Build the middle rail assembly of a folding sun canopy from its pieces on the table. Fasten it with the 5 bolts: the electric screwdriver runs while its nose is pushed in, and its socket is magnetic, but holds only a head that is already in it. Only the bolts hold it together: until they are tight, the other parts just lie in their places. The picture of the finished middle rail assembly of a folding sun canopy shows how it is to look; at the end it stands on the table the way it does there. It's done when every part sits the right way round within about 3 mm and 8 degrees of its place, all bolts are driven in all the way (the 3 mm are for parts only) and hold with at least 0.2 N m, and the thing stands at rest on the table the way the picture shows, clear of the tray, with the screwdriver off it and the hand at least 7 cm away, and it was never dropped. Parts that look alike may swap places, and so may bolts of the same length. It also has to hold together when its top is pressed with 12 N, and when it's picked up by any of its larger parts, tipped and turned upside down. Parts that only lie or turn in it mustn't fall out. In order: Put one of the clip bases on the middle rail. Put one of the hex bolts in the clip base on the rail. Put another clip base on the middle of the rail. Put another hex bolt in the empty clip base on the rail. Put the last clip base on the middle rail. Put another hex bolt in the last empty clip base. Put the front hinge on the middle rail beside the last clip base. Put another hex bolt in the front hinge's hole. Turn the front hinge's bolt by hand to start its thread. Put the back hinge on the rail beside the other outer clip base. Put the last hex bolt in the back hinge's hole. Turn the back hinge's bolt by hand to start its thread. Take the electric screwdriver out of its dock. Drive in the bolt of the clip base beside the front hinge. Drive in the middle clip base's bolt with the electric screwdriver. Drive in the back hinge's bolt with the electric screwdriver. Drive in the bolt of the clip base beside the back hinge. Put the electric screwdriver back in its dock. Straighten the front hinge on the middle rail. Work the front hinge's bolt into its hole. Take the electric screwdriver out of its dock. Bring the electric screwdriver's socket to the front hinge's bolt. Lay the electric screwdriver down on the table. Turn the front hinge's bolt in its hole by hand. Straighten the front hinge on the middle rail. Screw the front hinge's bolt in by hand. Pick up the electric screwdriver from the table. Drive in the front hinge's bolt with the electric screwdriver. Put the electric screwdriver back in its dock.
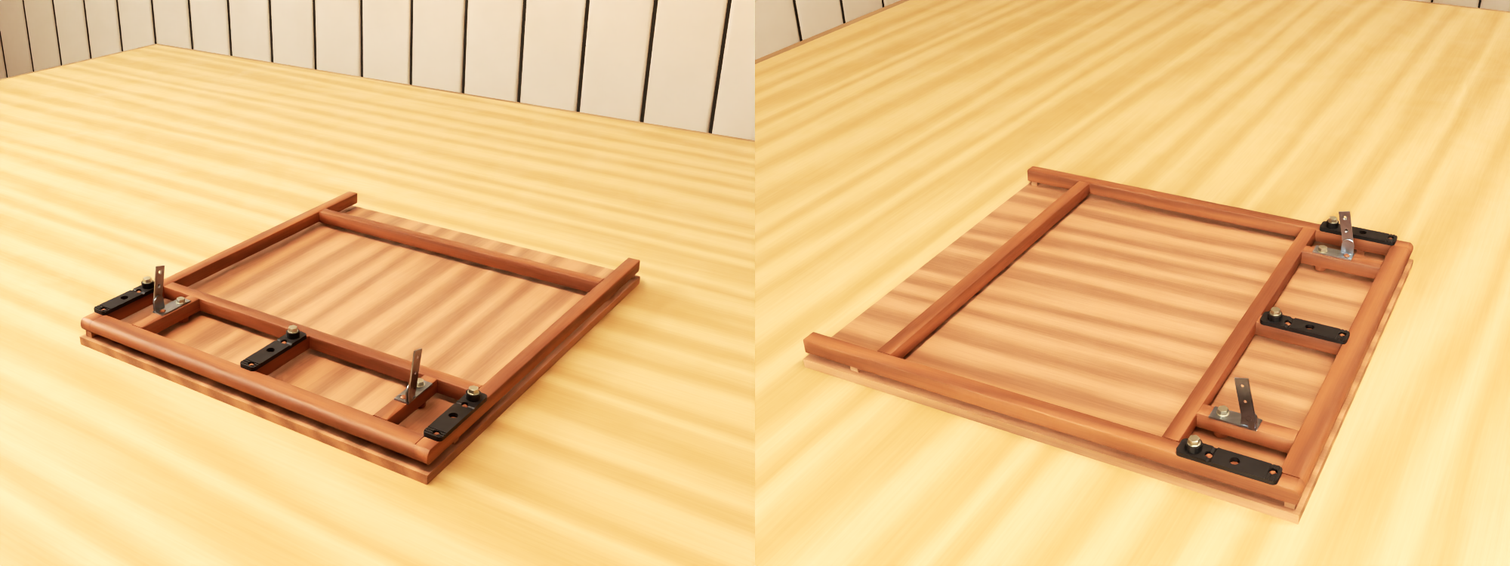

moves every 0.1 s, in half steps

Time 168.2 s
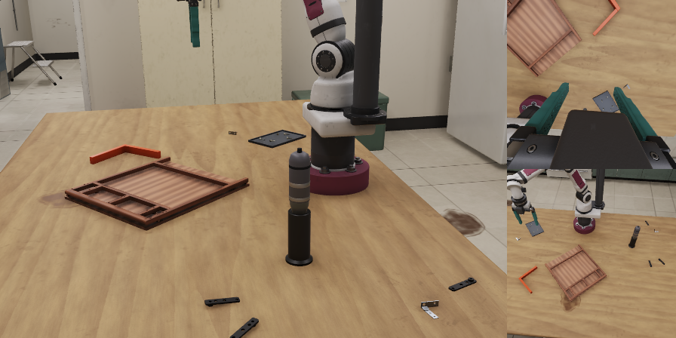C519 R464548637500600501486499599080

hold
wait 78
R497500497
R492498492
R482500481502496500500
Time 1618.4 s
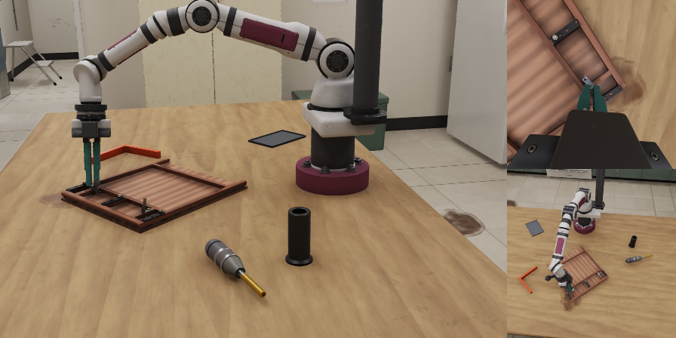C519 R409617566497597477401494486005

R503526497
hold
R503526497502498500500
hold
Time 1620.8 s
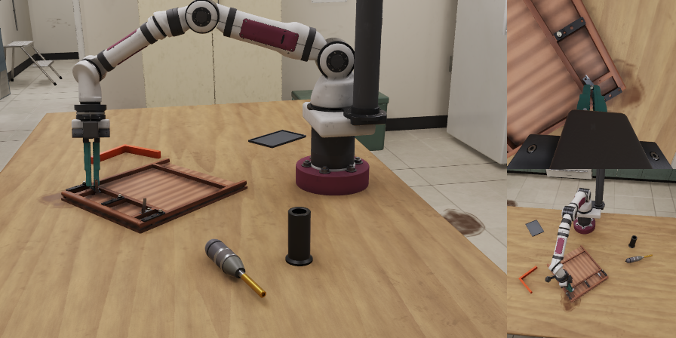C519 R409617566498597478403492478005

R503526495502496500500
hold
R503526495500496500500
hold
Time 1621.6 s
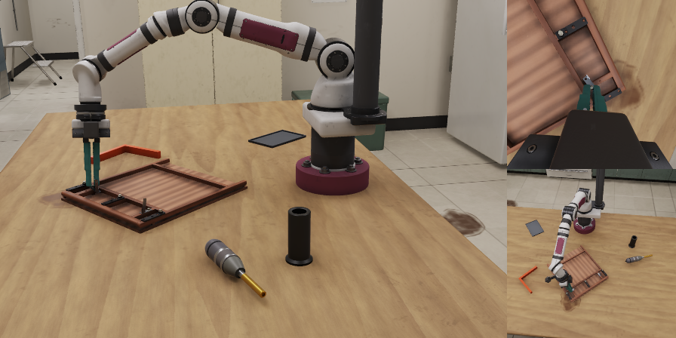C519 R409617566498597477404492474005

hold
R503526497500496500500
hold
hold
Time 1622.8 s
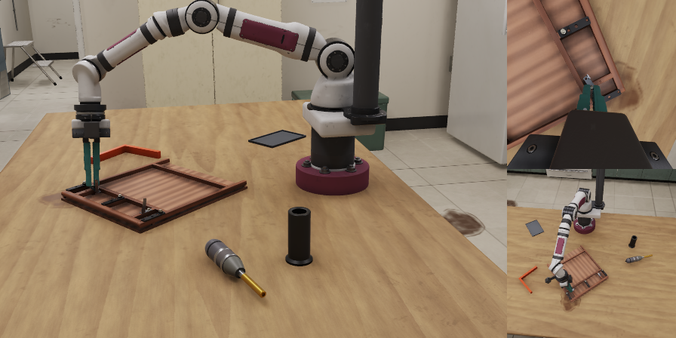C519 R409617566498597478405491470005

hold
R503526495500496500500
hold
hold
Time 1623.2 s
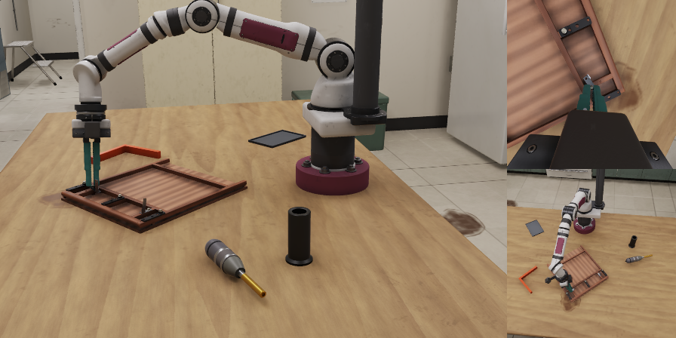C519 R409617566497597477406490469005

R503526497502496498500
hold
R503526495502496500500
hold
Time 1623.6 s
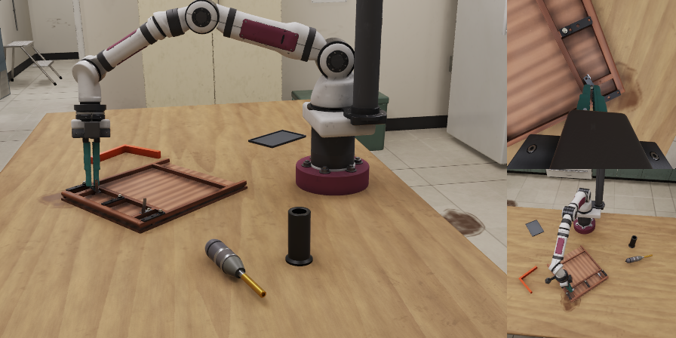C519 R409617566498597478406490467005

R503526495500496500500
R503526495500496500500
hold
R503526495502496500500
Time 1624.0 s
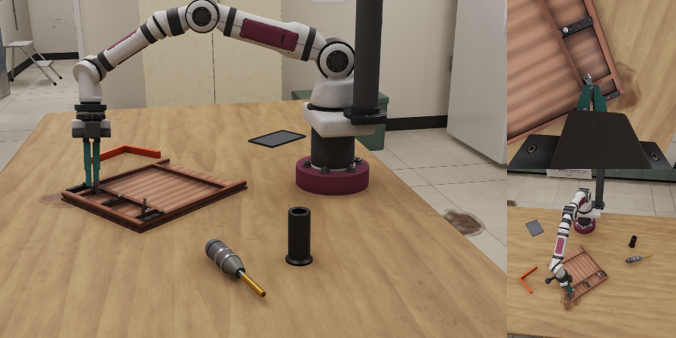C519 R409617566497597477407489466005

hold
hold
R503526495500496498500
hold
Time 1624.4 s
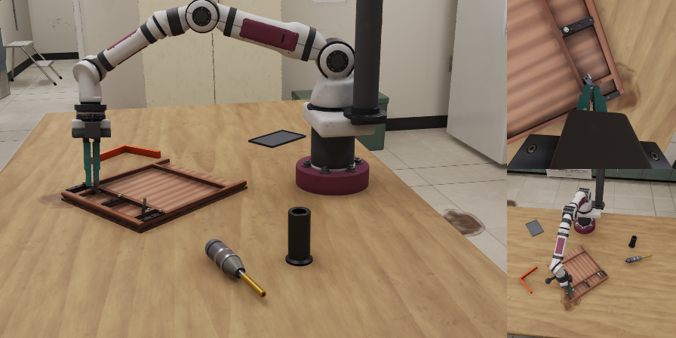C519 R409617566497597478407489465005

R503526495500496500500
hold
R503526495502496500500
R503526495502496500500
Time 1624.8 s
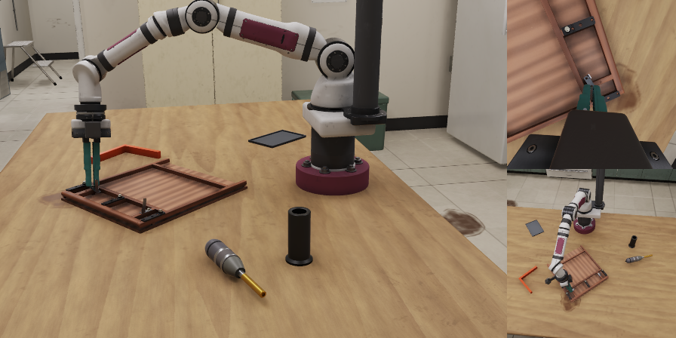C519 R409617565497597478408489463005

R503526495500496500500
R503526497500496500500
hold
R503526497502496500500
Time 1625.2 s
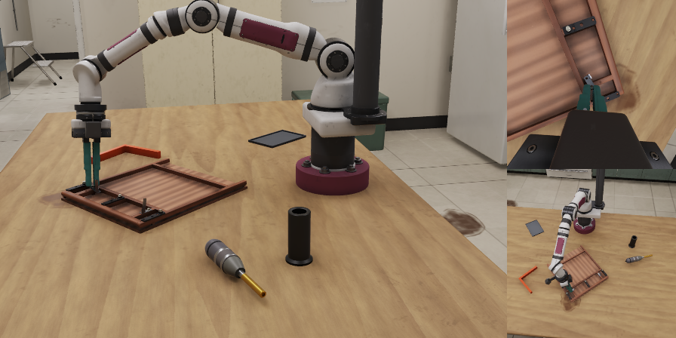C519 R409617566497597477408489462005

R503526495502494500500
hold
hold
R503528495500496498500
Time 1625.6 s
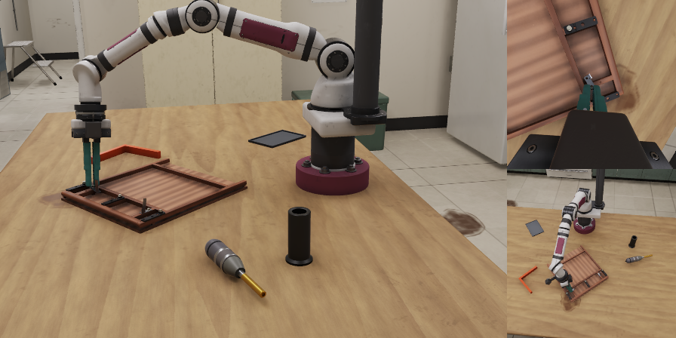C519 R409617565497597478409488460005

R505526495
R505526495502496500500
R503526495502496500500
R503526495500496500500
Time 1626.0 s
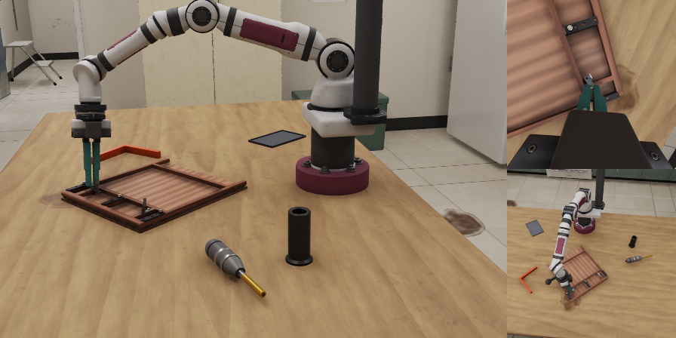C519 R409617565497597478410488459005

R503526495500496500500
hold
R503526495502496500500
R503526495502494500500
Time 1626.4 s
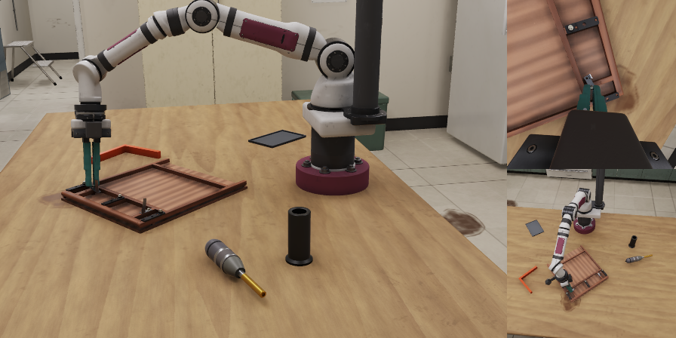C519 R409617565497597478410488458005

hold
hold
R503526497500498498500
hold
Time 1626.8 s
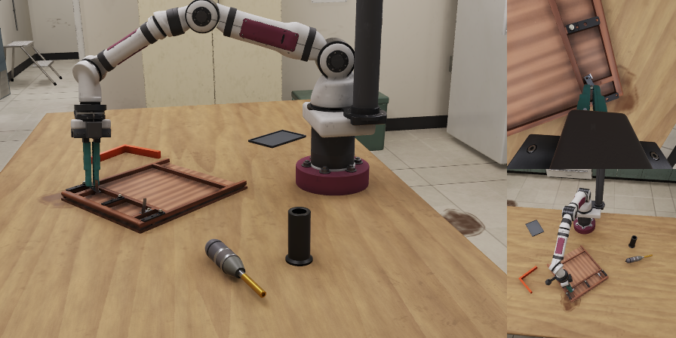C519 R409617565497597478411488457005

hold
hold
R505524497502498500509
R504514499
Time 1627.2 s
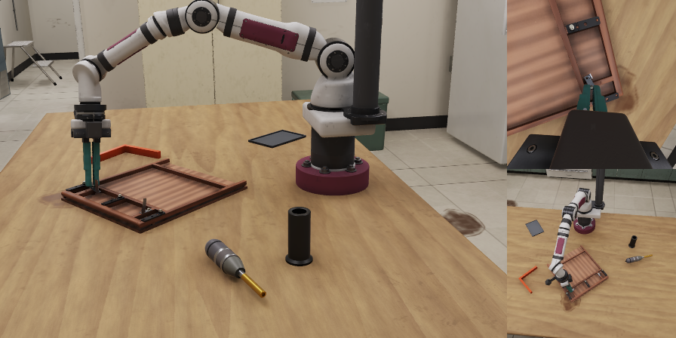C519 R409617565497597478411487456005

R504508501501512496500
R504508501499544487500
R504508499500558484500
R504508499500540490509
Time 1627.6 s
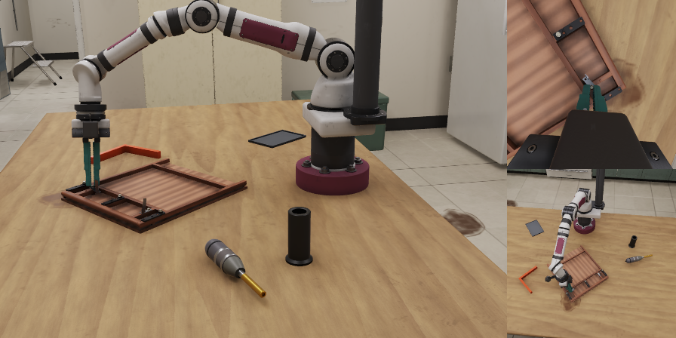C519 R409617566498598478402494483006

hold
hold
hold
R502508498500500498490
hold
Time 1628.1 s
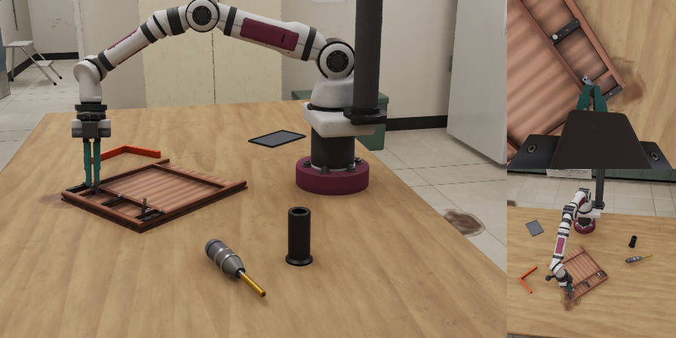C519 R409617566497597478401494485006

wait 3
R502510498
R503512497
R503516497
R503518497
R503522497
R503524495
R503526495
hold
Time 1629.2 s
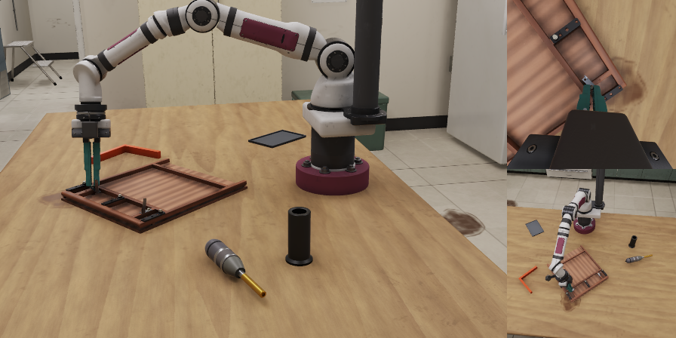C519 R409617566497597478401494485005

hold
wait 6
R503526495500498498500
hold
R503526495500498500500
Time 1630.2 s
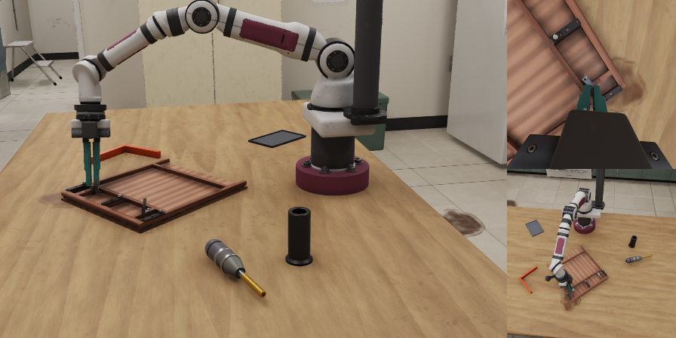C519 R409617566498597478401494485005

R503526495500498500500
hold
R503526495500496500500
hold
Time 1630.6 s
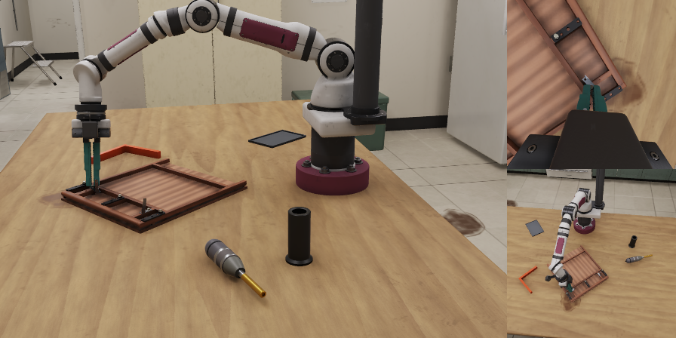C519 R409617566497597477402493483005

hold
R503526495502498498500
R503526495502496498500
hold
